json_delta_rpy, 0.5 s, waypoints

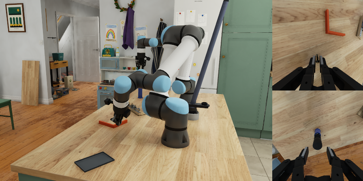R 494 -443 275, 0 0 -100, 35 94 0, 50. L 358 471 102, 26 -48 -84, -32 -86 39, 10. Camera -58 1540 522, 28 -94 -21, -96 -29 1

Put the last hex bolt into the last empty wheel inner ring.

{"right": {"position": {"x": -0.2, "y": -0.3, "z": 0.1}, "rotation": {"roll": 0.3, "pitch": -0.2, "yaw": 0.0}}, "left": {"position": {"x": 23.6, "y": -168.4, "z": 11.2}, "rotation": {"roll": 2.9, "pitch": 26.1, "yaw": -22.6}, "grip": 0.01}}
